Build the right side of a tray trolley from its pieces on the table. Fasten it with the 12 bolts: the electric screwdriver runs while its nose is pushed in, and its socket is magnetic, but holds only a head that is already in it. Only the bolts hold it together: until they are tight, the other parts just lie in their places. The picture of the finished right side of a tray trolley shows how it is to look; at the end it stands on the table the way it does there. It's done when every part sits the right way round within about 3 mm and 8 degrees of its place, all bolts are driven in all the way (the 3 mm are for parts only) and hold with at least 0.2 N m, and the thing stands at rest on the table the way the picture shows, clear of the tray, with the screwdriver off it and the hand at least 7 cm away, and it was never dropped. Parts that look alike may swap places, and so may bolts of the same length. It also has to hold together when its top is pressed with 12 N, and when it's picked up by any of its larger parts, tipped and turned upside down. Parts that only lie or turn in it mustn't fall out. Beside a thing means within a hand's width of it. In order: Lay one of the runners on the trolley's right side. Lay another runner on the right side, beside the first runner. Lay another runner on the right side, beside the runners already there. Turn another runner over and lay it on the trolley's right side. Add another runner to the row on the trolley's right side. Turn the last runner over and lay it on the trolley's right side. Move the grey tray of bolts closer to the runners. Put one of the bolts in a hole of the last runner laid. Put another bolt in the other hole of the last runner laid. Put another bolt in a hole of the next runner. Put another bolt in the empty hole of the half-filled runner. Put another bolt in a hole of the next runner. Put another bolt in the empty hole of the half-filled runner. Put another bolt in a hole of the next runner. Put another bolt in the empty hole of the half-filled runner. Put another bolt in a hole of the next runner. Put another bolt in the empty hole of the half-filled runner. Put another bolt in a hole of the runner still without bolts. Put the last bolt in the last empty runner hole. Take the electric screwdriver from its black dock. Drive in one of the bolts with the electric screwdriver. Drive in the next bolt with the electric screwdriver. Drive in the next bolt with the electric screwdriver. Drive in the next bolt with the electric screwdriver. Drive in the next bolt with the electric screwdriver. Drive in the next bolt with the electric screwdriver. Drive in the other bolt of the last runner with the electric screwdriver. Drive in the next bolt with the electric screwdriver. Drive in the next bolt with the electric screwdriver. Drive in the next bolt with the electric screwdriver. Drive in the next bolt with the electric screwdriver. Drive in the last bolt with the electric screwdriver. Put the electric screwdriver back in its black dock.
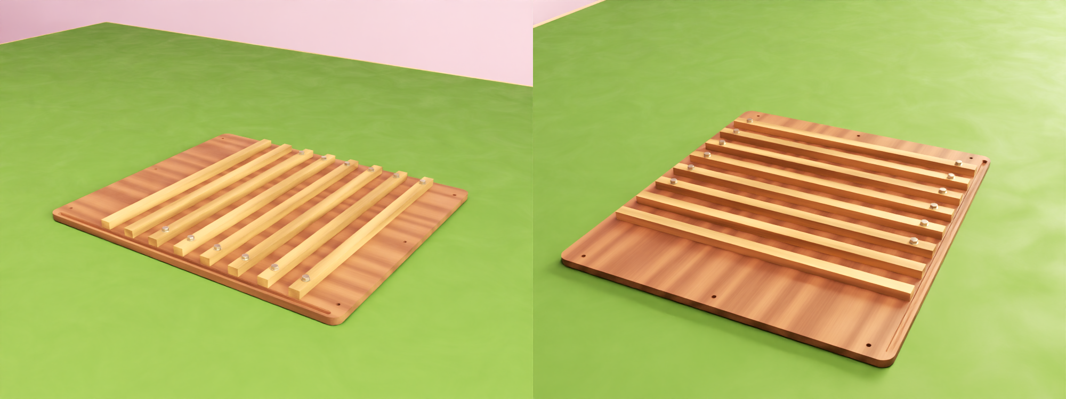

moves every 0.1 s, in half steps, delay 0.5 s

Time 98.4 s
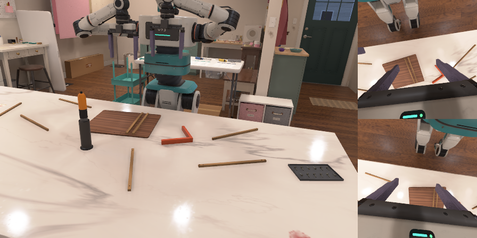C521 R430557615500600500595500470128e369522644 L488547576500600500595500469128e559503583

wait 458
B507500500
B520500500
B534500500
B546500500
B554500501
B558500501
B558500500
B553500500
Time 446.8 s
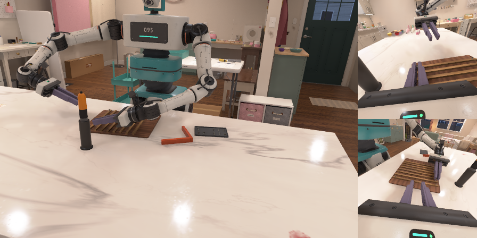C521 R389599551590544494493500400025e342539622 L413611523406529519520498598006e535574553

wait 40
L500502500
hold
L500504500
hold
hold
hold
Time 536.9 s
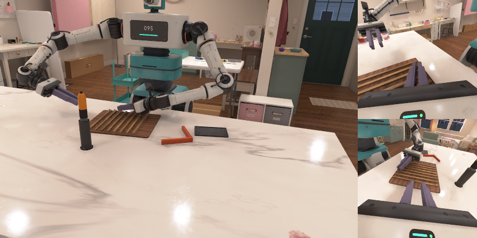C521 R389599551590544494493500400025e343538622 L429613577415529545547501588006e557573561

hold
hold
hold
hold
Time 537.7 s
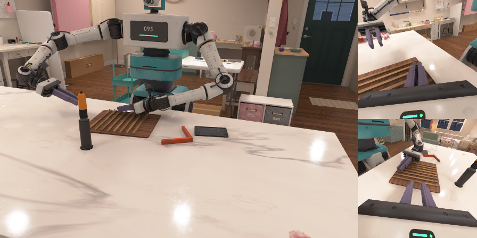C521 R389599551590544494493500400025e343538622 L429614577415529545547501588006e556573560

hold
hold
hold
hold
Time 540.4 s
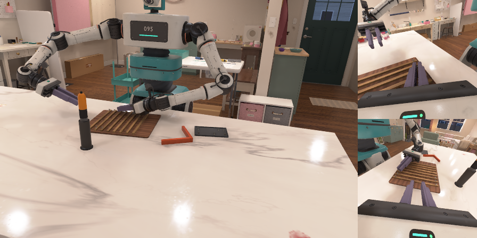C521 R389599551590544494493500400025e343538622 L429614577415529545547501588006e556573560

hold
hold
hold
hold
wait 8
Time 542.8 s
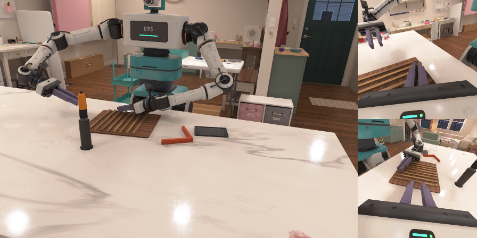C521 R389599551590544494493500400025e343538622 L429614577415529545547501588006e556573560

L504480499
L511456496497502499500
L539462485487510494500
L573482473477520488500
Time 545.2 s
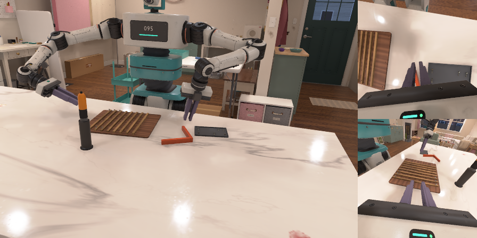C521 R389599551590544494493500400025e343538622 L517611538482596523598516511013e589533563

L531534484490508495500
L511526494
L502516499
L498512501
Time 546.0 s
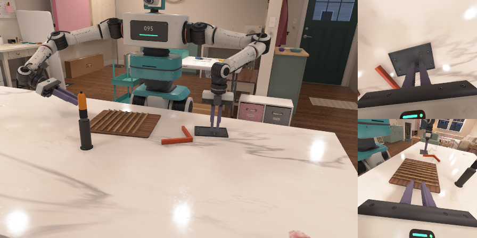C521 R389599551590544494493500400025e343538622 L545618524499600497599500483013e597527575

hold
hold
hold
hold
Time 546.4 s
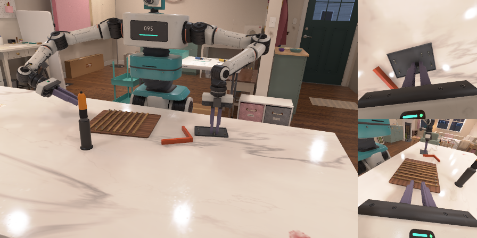C521 R389599551590544494493500400025e343538622 L544620524499600497599500483013e597528574

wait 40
L500502500500500500487
hold
hold
hold
hold
hold
L498498501
L494478502501498502500
L485454500503496503500
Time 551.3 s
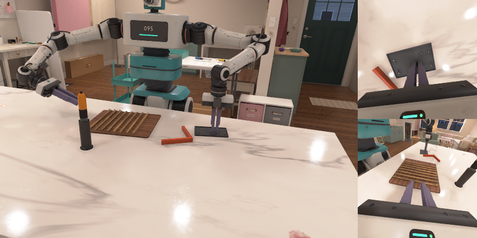C521 R389599551590544494493500400025e343538622 L545621524499600497599500483006e597528574

L450458501514484510500
L413476503525470519500e469516449
L391488501531462524500
L385492501531462526500
L384494504531462526500
L384490504531462526500
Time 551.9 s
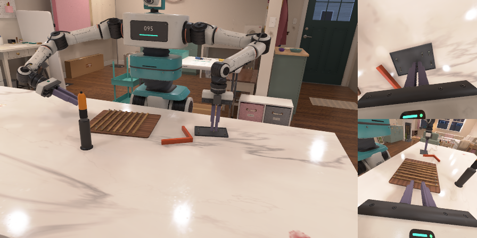C521 R389599551590544494493500400025e343538622 L543616524498600498599502485006e597527575

L385490503529460526500
L387492500529460526500
L386492498532462528500
L385488495530462528500
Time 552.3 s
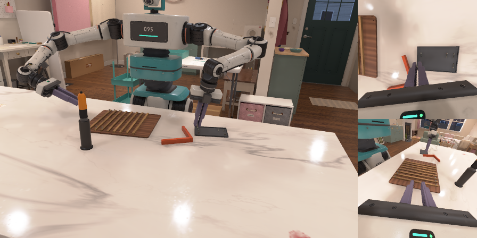C521 R389599551590544494493500400025e342538622 L521612525480597517598518513006e589532563

L387488494529460526500e466528486
L387488494531460526500
L384488493531460526500
L384488491529460524500
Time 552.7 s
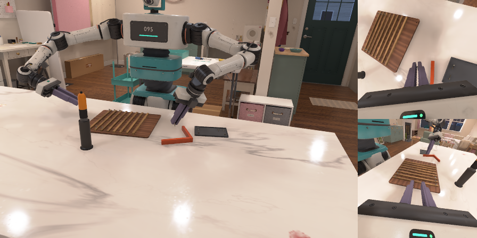C521 R389599551590544494493500400025e342538622 L493610525453583530582529550006e578540554

L388488490529460524500
L392488490529460526500
L392488490529460526500
L394492492529460524500e458550507
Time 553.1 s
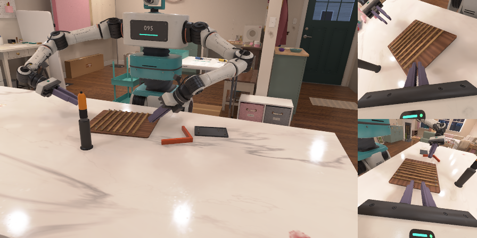C521 R389599551590544494493500400025e343537622 L467607524429563531557526578006e570548551

L420516492521470519500
L452542494512482513500
L478540497
L494526500501496502500
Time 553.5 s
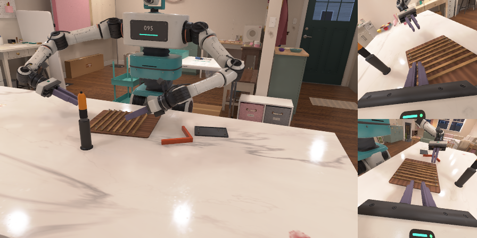C521 R389599551590544494493500400025e343537622 L446604522413545521531515594006e563556551

L500516500
L502512499
L500506500
L500502500
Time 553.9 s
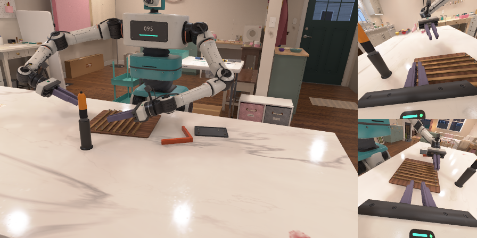C521 R389599551590544494493500400025e343538622 L427609521404529507508500600006e552569555

hold
hold
hold
hold
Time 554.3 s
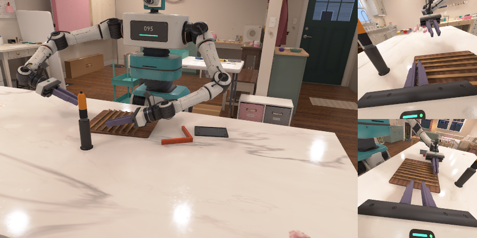C521 R389599551590544494493500400025e343538622 L427612520404528506507501600006e552570556

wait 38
L500502500
hold
L500502500
L500502500
L500502500
L500502500
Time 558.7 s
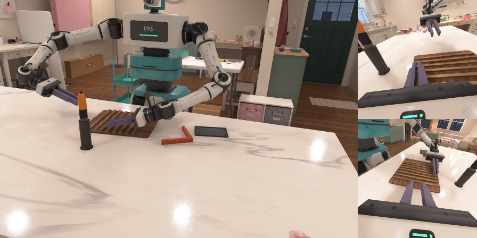C521 R389599551590544494493500400025e343538622 L427612520404528506507501600006e551571556

L500502500
L500502500
hold
L500502500
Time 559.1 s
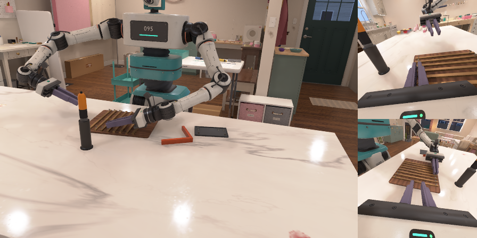C521 R389599551590544494493500400025e343538622 L427613520404528506507501600006e551571556

hold
L499504498
hold
hold
hold
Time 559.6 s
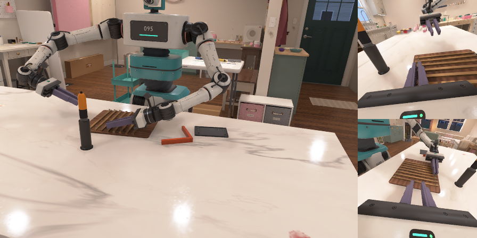C521 R389599551590544494493500400025e343538622 L427613520404528506507501600006e551571556

hold
hold
hold
hold
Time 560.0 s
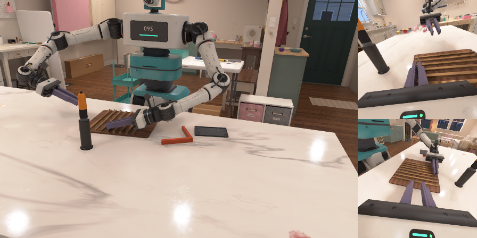C521 R389599551590544494493500400025e343538622 L427614520404528506507501600006e551571556

hold
hold
hold
hold
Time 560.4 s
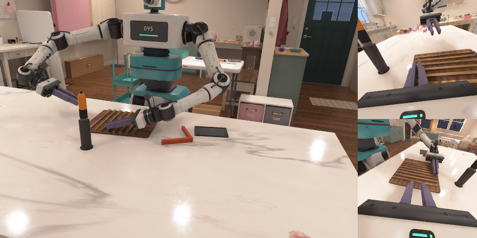C521 R389599551590544494493500400025e343538622 L427614520404528506507501600006e551571556

hold
hold
hold
hold
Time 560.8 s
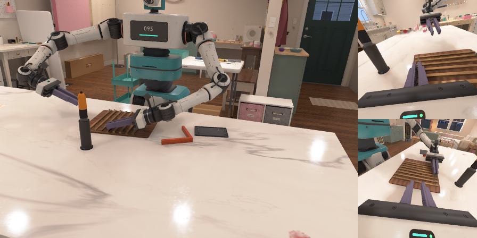C521 R389599551590544494493500400025e343538622 L427614520404528506507501600006e551571556

hold
hold
hold
hold
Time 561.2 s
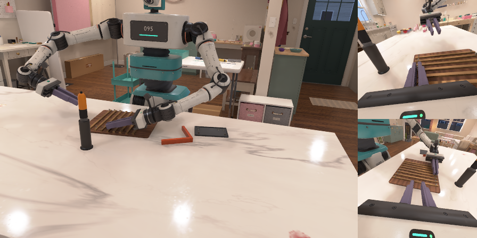C521 R389599551590544494493500400025e343538622 L427614520404528506507501600006e551571556

hold
hold
hold
hold
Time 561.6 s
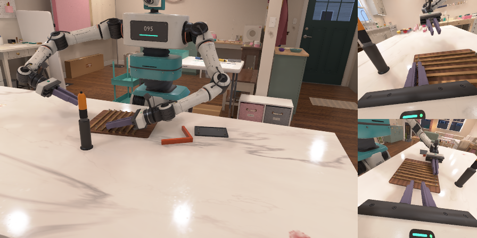C521 R389599551590544494493500400025e343538622 L427614520404528506507501600006e551571556

hold
hold
hold
hold
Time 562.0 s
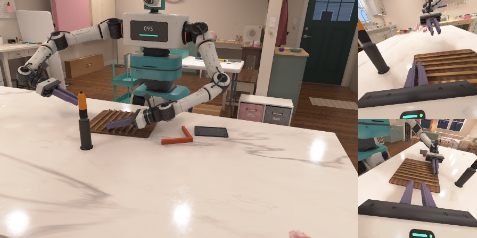C521 R389599551590544494493500400025e343538622 L427614520404528506507501600006e551571556

hold
hold
hold
hold
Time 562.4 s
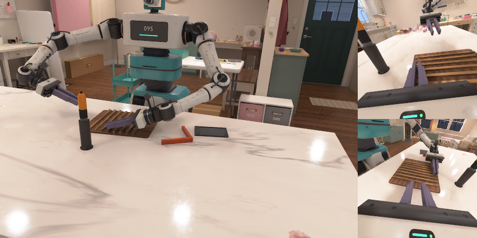C521 R389599551590544494493500400025e343538622 L427614520404528506507501600006e551571556

hold
hold
hold
hold
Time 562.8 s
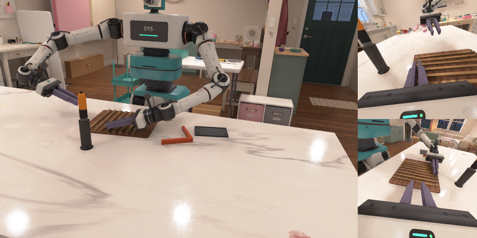C521 R389599551590544494493500400025e343538622 L427614520404528506507501600006e551571556

hold
hold
hold
hold
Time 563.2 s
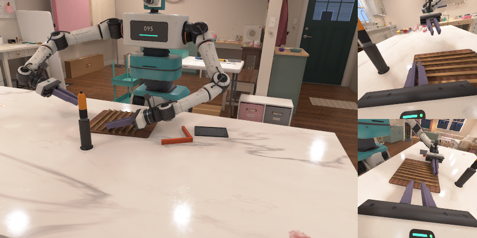C521 R389599551590544494493500400025e343538622 L427614520404528506507501600006e551571556

hold
hold
hold
hold
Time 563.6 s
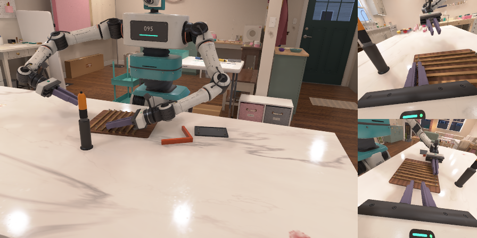C521 R389599551590544494493500400025e343538622 L427614520404528506507501600006e551571556

hold
hold
hold
hold
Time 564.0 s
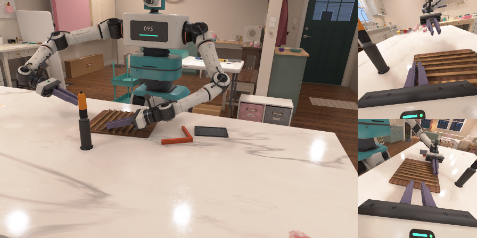C521 R389599551590544494493500400025e343538622 L427614520404528506507501600006e551571556

hold
hold
hold
hold
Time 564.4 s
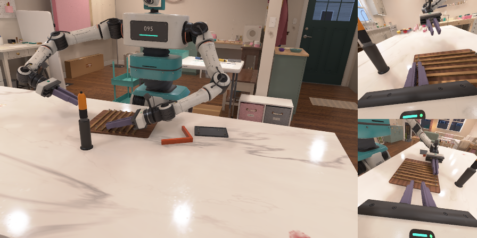C521 R389599551590544494493500400025e343538622 L427614520404528506507501600006e551571556

hold
hold
hold
hold
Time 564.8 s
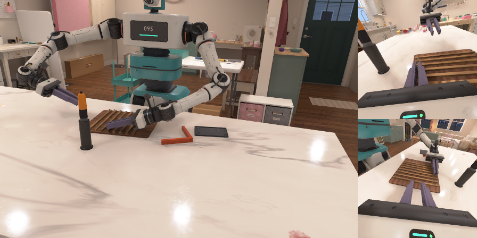C521 R389599551590544494493500400025e343538622 L427614520404528506507501600006e551571556

hold
hold
hold
hold
hold
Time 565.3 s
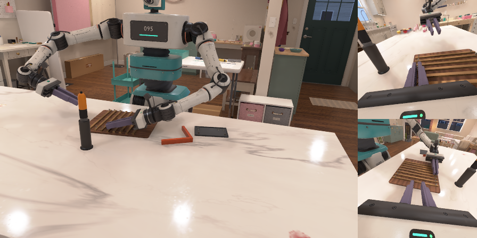C521 R389599551590544494493500400025e343538622 L427614520404528506507501600006e551571556

hold
L500502500500500500514
L500502500500500500507
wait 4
L503486501499500498500
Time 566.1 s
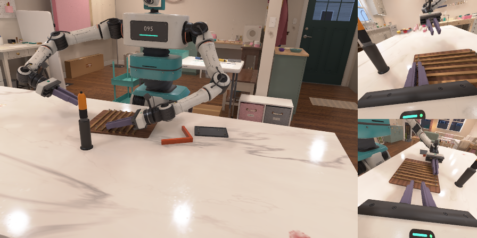C521 R389599551590544494493500400025e343538622 L427614520404528506507501600006e551571556

L508464499499502498500
L531458505491512492500
L564474517479528481503
L591490523471538476500
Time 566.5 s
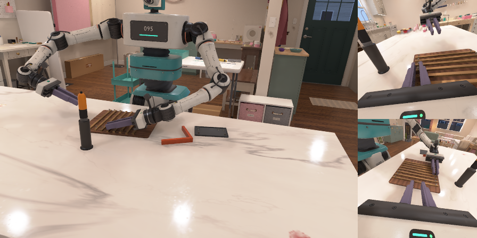C521 R389599551590544494493500400025e343538622 L427614520404528506507501600013e551571556

L603504526468542472500
L609510526468542470500e545438490
L610510524469542470496
L610510522470544472500
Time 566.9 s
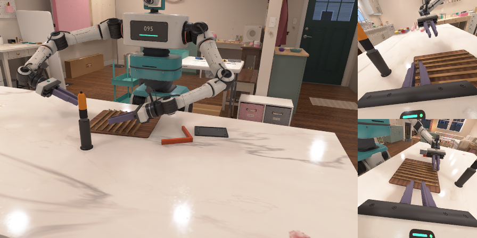C521 R389599551590544494493500400025e343538622 L434607522408536513517508598013e558563552

L609508520469544470500
L611508519468544470506
L610506517468544470500
L610506517469544470500
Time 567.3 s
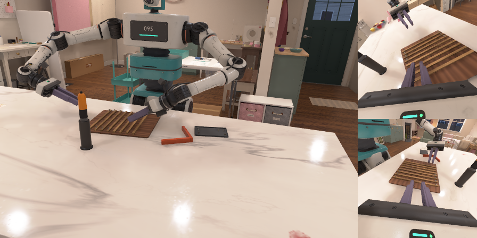C521 R389599551590544494493500400025e343538622 L455608526422556526544522587016e566553550

L612506515469542470500
L614506514469542470500
L615502512469544470500e539464530
L612500510468544470500
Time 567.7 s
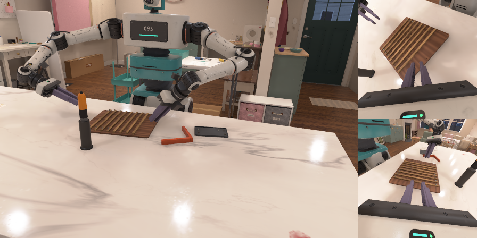C521 R389599551590544494493500400025e343538622 L479610531445578530574528561016e575542552

L610502509468542470500
L592512506473536473500
L564528503481526481500
L537534503490516488500
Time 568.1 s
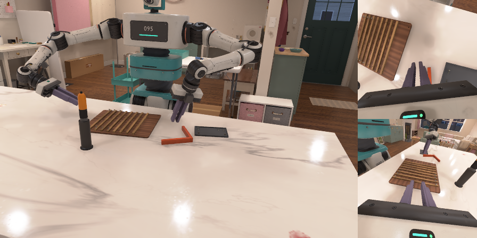C521 R389599551590544494493500400025e343538622 L503611534473594522594520529012e583535557

L513526502
L503518501
L498514501
L498510501
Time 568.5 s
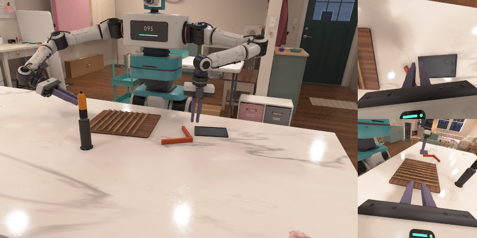C521 R389599551590544494493500400025e343538622 L524612535496600505600504497012e592529566

L500508500
L500506500
hold
L499502498
